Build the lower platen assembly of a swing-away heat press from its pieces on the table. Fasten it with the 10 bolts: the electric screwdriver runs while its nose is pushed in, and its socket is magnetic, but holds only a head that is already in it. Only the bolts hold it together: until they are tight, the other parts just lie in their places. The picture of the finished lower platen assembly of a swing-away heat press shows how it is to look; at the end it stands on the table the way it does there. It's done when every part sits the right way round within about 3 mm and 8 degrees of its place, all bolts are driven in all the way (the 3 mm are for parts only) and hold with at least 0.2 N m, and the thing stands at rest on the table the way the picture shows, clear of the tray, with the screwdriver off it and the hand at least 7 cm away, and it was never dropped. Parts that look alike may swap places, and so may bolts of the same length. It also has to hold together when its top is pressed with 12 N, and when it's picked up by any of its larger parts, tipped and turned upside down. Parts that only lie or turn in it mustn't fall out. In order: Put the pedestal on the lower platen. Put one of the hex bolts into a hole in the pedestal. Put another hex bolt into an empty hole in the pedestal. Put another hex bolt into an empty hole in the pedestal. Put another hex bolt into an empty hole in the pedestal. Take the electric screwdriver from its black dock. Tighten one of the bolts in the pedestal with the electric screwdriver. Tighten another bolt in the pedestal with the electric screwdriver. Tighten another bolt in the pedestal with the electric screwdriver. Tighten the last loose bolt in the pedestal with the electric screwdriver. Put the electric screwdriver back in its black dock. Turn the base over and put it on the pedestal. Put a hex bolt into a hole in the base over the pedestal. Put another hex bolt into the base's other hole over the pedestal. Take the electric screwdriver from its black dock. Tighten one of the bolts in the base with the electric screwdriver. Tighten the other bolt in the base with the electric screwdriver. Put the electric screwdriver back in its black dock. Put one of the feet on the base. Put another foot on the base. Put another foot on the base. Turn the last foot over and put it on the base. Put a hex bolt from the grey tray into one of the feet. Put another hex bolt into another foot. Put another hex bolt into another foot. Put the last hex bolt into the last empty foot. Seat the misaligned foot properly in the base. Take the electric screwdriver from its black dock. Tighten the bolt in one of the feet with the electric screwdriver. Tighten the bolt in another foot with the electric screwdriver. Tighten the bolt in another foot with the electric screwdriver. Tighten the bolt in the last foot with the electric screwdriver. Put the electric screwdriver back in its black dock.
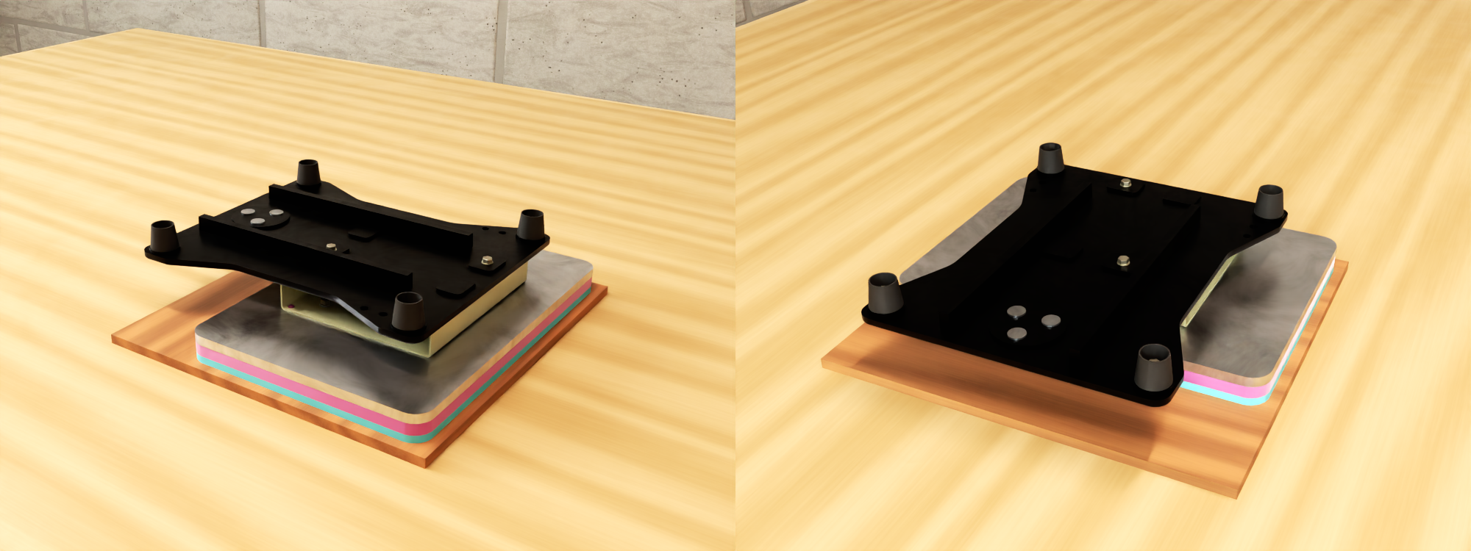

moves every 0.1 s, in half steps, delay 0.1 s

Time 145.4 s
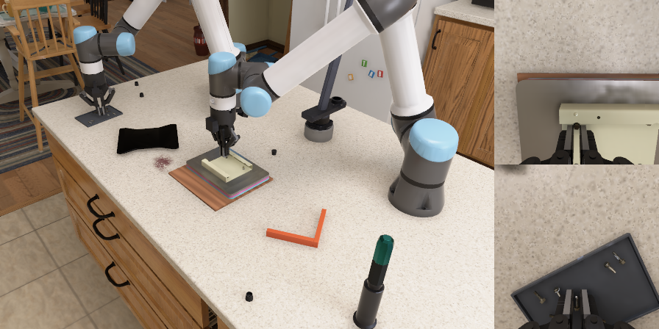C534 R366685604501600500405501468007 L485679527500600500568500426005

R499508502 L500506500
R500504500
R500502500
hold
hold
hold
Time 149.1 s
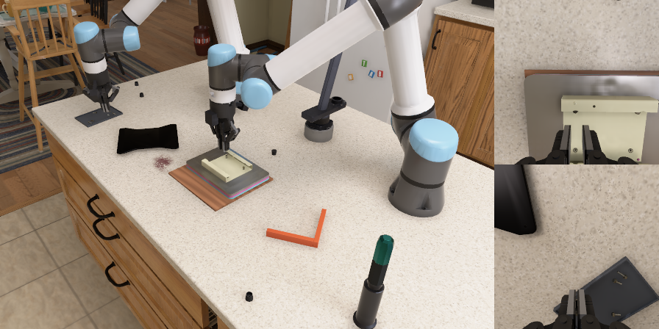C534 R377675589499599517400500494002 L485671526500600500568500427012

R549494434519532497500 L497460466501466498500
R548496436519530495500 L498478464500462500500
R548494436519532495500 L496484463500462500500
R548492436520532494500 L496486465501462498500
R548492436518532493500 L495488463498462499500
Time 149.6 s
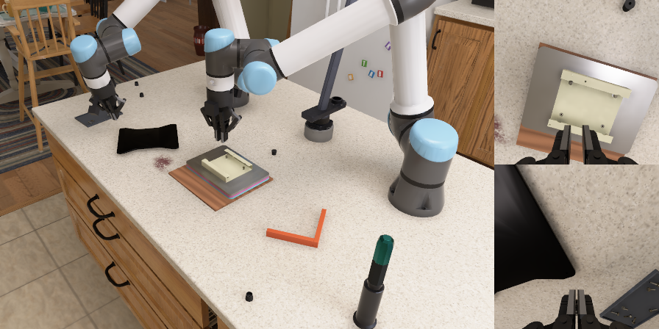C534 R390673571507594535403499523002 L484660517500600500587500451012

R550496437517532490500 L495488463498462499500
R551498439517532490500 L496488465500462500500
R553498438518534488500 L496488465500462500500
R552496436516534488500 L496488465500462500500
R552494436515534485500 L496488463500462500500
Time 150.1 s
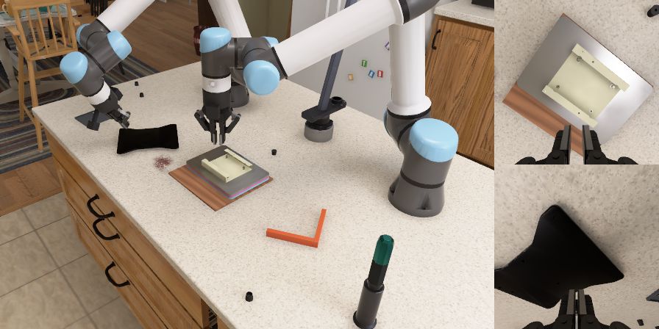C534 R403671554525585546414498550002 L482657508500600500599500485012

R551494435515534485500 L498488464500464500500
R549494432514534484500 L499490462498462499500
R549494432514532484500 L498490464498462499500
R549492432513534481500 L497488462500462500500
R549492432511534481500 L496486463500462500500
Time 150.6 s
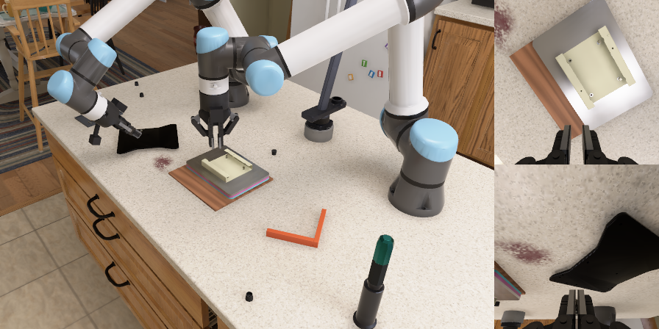C534 R417669536548575546432498573002 L481653497500600500598500522012

R548490431511534481500 L496486463500464500500
R548490431509534480500 L496486463500464500500
R548492430507534479500 L496486463500462500500
R548494430507536479500 L496488463500462500500
R550496430507536479500 L496488463500462500500
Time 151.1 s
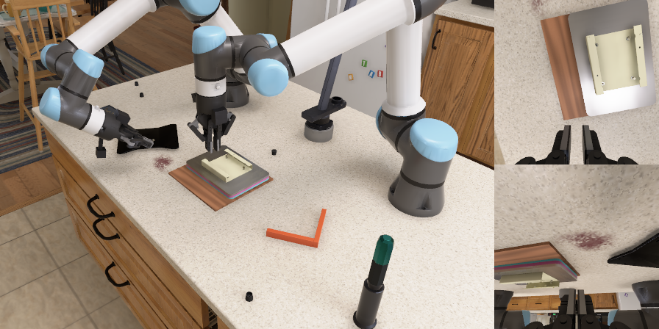C534 R430667517571561535457499590002 L480650487500600501584500554012

R548496430503536477500 L495486463500462500500
R549494428502534477500 L496486463498462499500
R549494428502534477500 L497488462498462499500
R548492430501534478500 L496488463500462500500
R548494431499536478500 L496490465500462500500
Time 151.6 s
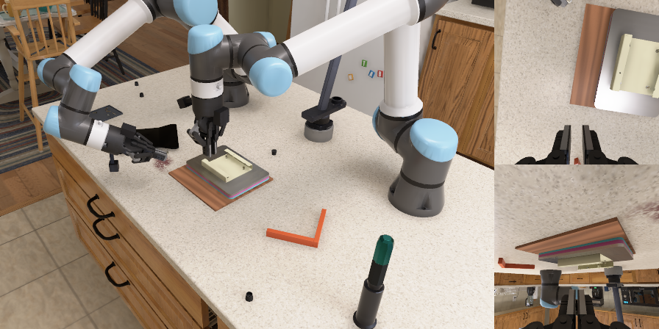C534 R444665498589544514485499599002 L479646477500600500559500581012

R547494433499536478500 L494496469500464500500
R547494438496536479500 L491512481500472500500
R554496447495534481500 L483534499500482500500
R555498459495532482500 L479546513
R550498472496526485500 L483540514500498500500
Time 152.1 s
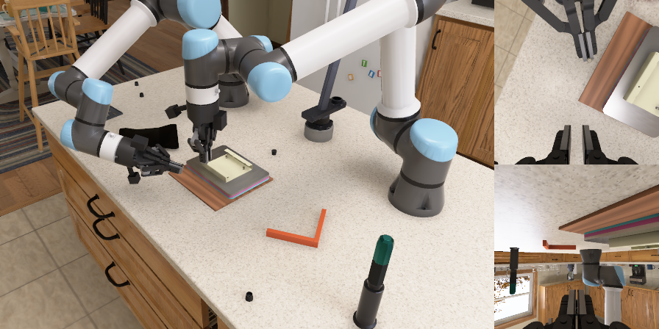C534 R458664481595527486515499599001 L476648471500600501534499594012

R539498480494522489500 L489528510
R530498487495518491500
R519498491
R508498497498506499500
hold
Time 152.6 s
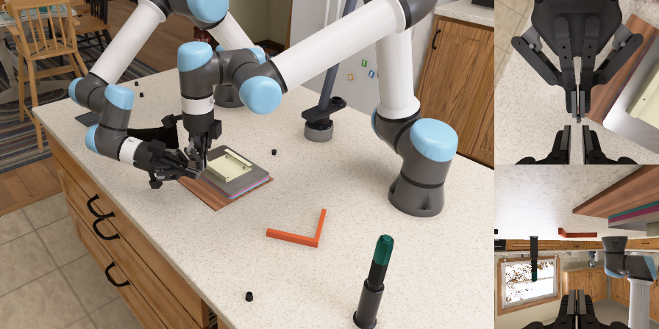C534 R469664476594517470531499595001 L474654473500600501533499594012

hold
hold
hold
hold
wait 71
L502504501
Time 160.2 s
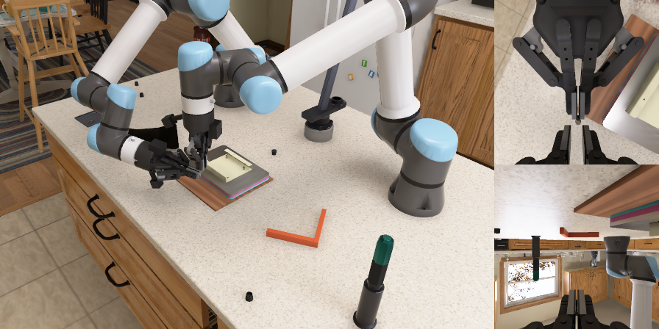C534 R469663476593517468532500595001 L474654473500600501533499594012

L504510502
L503512503
L501510503
L500506500
L500506500
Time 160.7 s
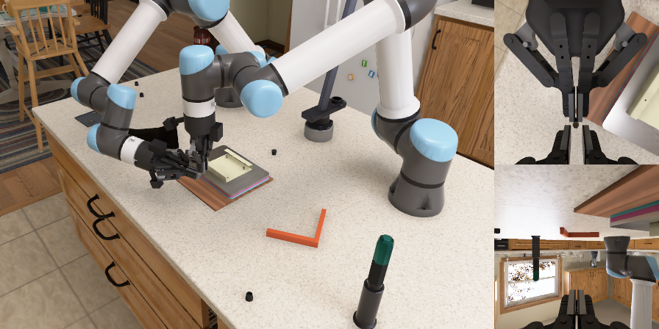C534 R469663476593517468532500595001 L474657474500600501533499594012

hold
hold
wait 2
L501500498500500500488
hold
L500500500
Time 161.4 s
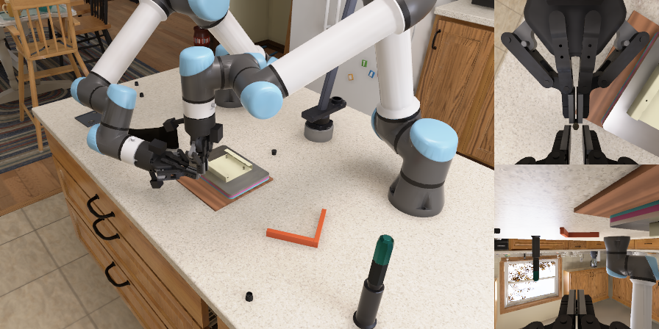C534 R469663476593517468532500595001 L474657474500600501533499594009

hold
hold
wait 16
R500500500500500500514
R500500500500500500504
hold
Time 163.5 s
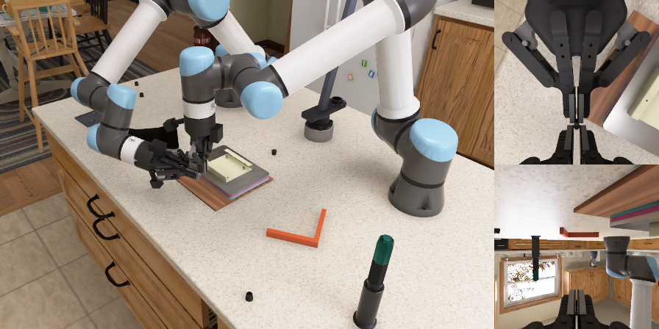C534 R469663476593517468532500595013 L474657474500600501533499594006

hold
hold
hold
R493500501 L500492500
R475500507 L499474502500496500500
R453500517500502500500 L501468513500490500500
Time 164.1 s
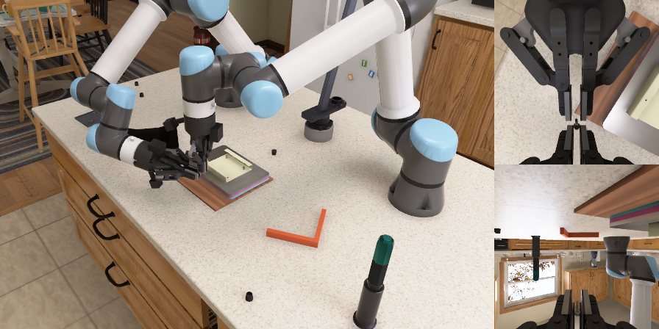C534 R468663476593517468532500595010 L474656474500600501533499595006

R435500533503508503500 L502484529500482500500
R431500548505516509500 L503506543498472499500
R441500559505524513500 L503516552500466500500
R451502566508530517500 L504518554500464500500
R455504568509534519500 L503516554500464500500
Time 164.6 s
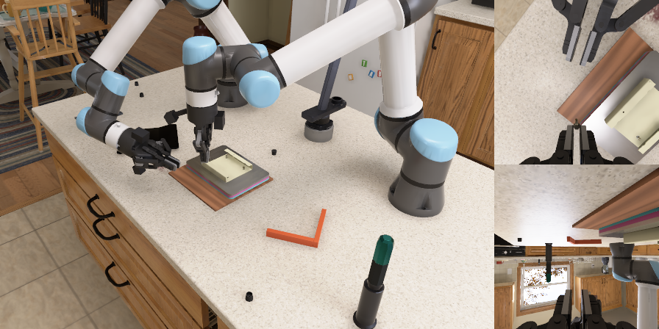C534 R452664488587524456545499589010 L475655484500600500510500600006

R455504568512534518500 L503516554500464500500
R454506569512534516500 L504518556502464501500
R455506568512534516500 L503520554502464501500
R454506569512534516500 L503520554500464500500
R455504568513534515500 L503518554500464500500
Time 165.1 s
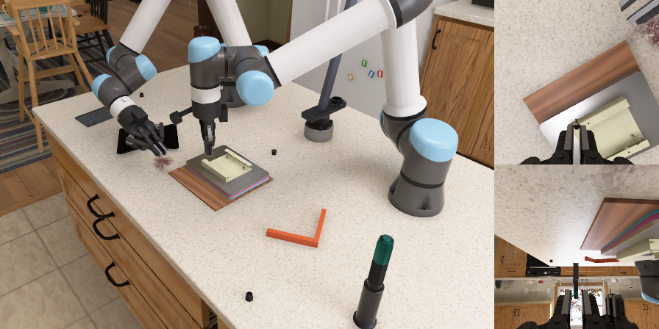C534 R440665507565542436571499571010 L476660499500600500475500597006

R453506567516534514500 L503516554502464501500
R451506568517532512500 L504516556502462501500
R452506570517532512500 L504518556500464500500
R453506571518532510500 L502520551500466500500
R453508571518534508500 L500528544502470501500
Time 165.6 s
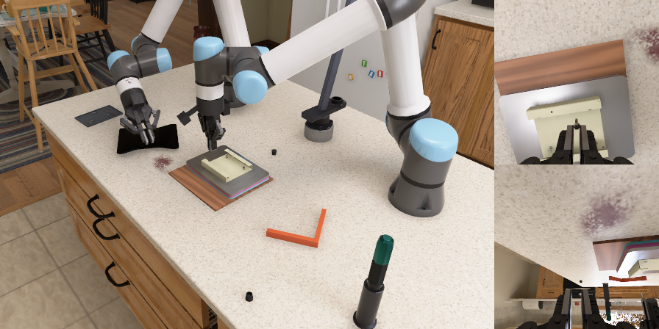C534 R427666526538558427589500546010 L478665514500600500444500583006

R452508570518532508500 L501534533502478501500
R452508570521532507500 L499542517500488500500
R453508567522532505500 L497540503
R453508567520534504500 L495534498
R452506569520534504500 L496524498
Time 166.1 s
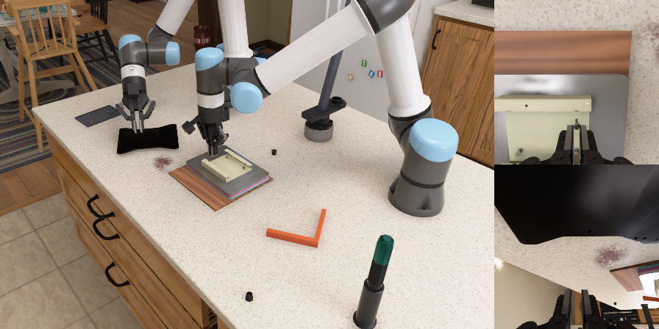C534 R415668545513571431599499517010 L477674519500600500433500574006

R450506570521532503500 L498510499
R449506571522532501500
R451506572522532499500
R452506570522534499500
R452504570521534498500
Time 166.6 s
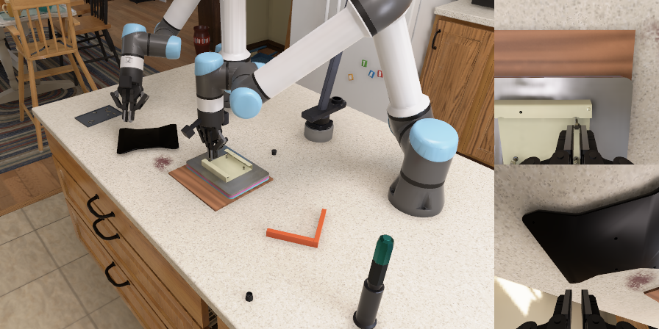C534 R402670565493583444599499486010 L477677519500600500433500574006

R454502569521532496500
R453502571521532496500
R453504571520534494500
R456506570519534491500
R456506570519534491503
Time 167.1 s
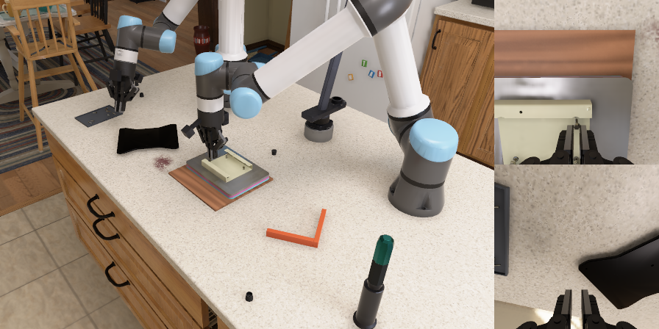C534 R390671584483591463590499457010 L477677519500600500433500574006

R455504568519532491500
R454506569519532491500
R453506571518534488496
R455508568516534488500
R461510559515534487500
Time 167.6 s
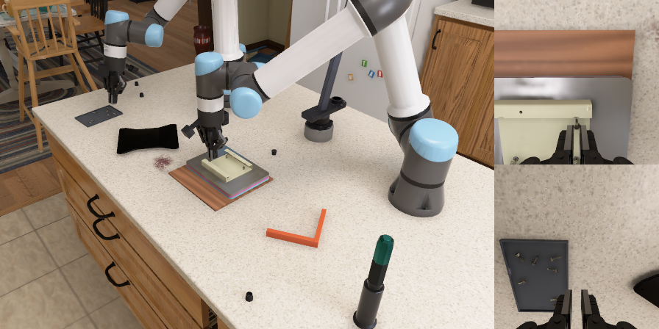C534 R378672603485597483573499431007 L477677519500600500433500574006

R468512547513534486500
R477514532512534488500
R486520522511534490500
R493522510508532491500
R498524504507530490500
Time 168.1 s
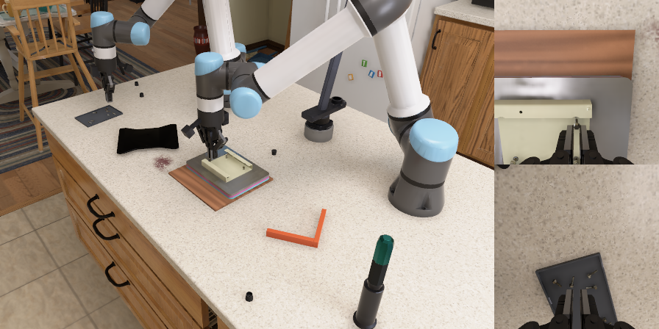C534 R372676614493600496547500412007 L477677519500600500433500574006

R499520502504526491500
R499516502503522493500
R500512500502516495500
R500508500502510496500
hold
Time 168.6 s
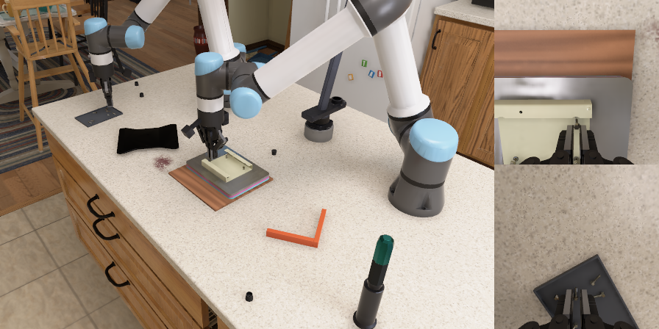C534 R372681614500600500528500404007 L477677519500600500433500574006

R500500500
hold
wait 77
R500502500502500496500 L501504498
R499504502503500488500 L499510497
R499506502506500481500 L499514497
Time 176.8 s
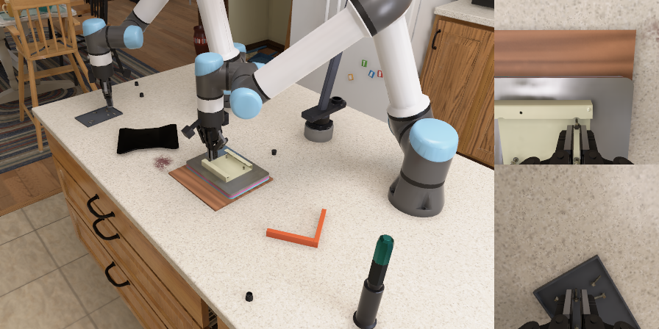C534 R372681614503600501528500404007 L477677519500600500433500574006

R498508499508500477500 L500514500
R498508499507500475500 L500510500
R498506499507500475500 L500506500
R498504499507500479500 L500504500
R498504499505500485500
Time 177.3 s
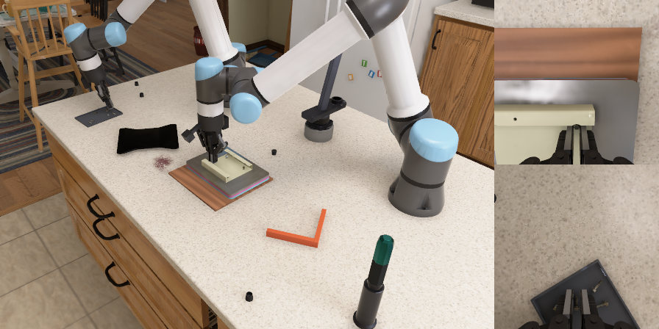C534 R371683614524597507528500404007 L477680519500600500433500574006

R498508499502500490500 L500500500
R500512500
R500514500501500498500
R500510500
R500506500
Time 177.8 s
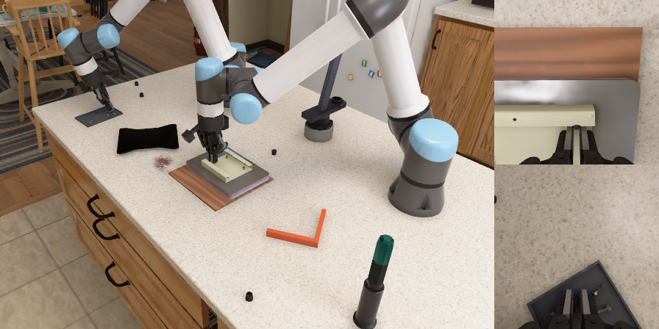C534 R371686614530595509528500404007 L477680519500600500433500574006

hold
R500502500
hold
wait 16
R500500500500500500493
L500502500
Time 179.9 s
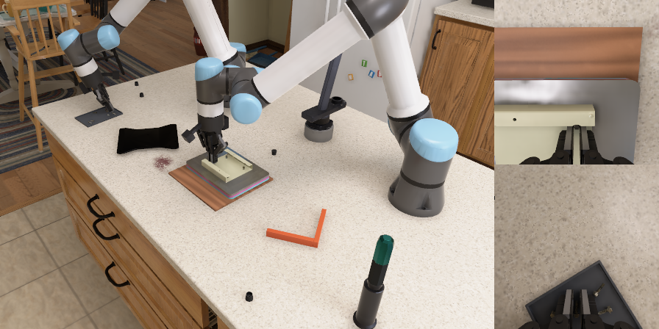C534 R371686614530595509528500404007 L477680519500600500433500574006

L498504499
L498506499
L500506500
hold
L501502498500500500514
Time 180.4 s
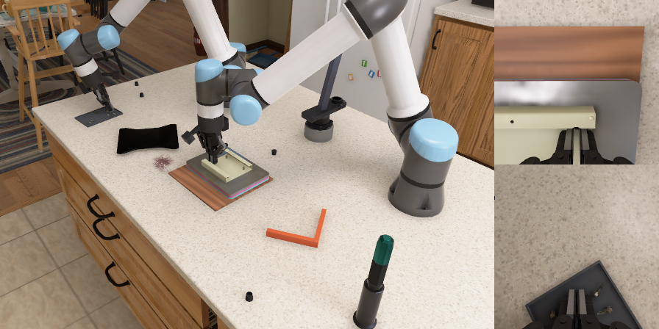C534 R371686614530595509528500404002 L477681519500600500433500574006

R500486500 L501502498500500500506
R500466500
R506450492498496504500
R515444476498488505500
R527452459495478511500 L500488500
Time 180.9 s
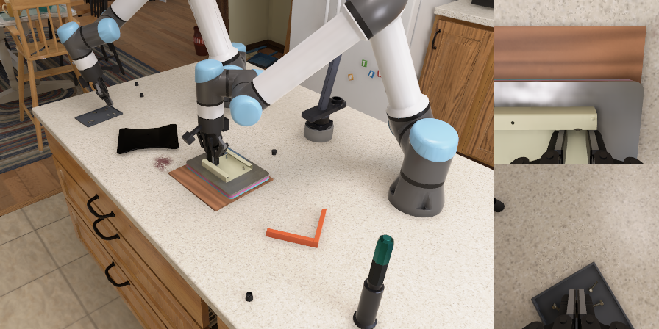C534 R372679612528596509530500405002 L477681519500600500433500574019

R537474446494470513500 L500470500
R540490439493468516500 L500448500
R542494435491468516500 L501430498500502500500
R540492434489468515500 L501424483500512500500
R539492432489468515500 L501430463500524500500
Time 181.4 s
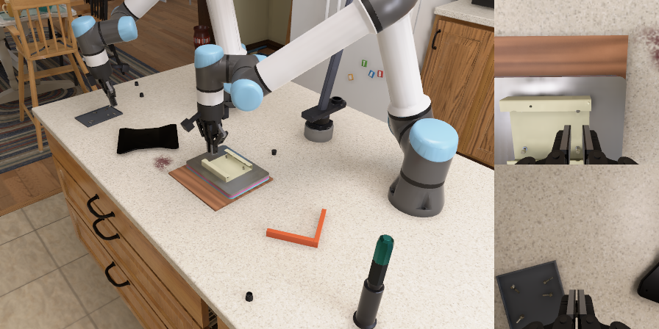C534 R382673597513599509555500417002 L477669518499600500434499576012

R541492433487468514500 L502446451501530498500
R542492433485468513500 L502466446501534498500
R542494435484468511500 L503478444501534498500
R542494435484468511500 L504476445500534500500
R542492435484468511500 L505476443498534499500
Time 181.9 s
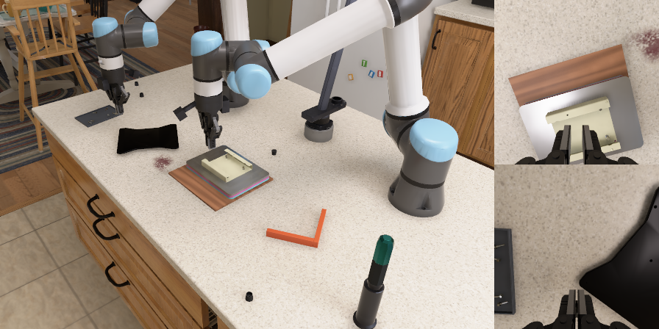C534 R392671578499600499578500437002 L477657504500600501460499591012

R544494434483468508500 L503476443498536499500
R542494433483468508500 L503478443500536500500
R542492433482466507500 L503478443500534500500
R540492434482466505500 L503478444498534499500
R542494435481468505500 L503476443498534499500
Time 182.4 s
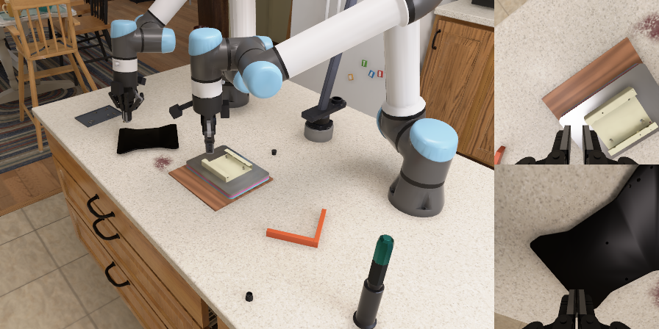C534 R404669560493598483594500465002 L478651489500600501492499600012

R542494435481468503500 L502476442498534499500
R541494433479468502500 L501476439500534500500
R541494433479468502500 L497484446500534500500
R542490433480466500500 L496496455500532500500
R542488435481466498500 L492516474498524499500
